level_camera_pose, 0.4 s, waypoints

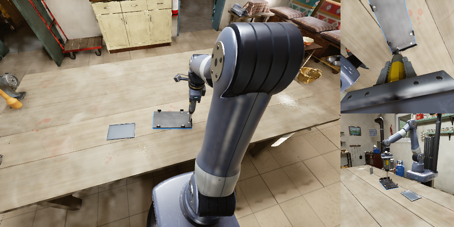R 107 524 473, -1 100 0, 8 0 100, 31. Base. Camera 689, 0 78 62, 100 0 0
R527631368499600500508500600031 B500500500

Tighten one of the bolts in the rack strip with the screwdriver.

R521627365499600500508500600000
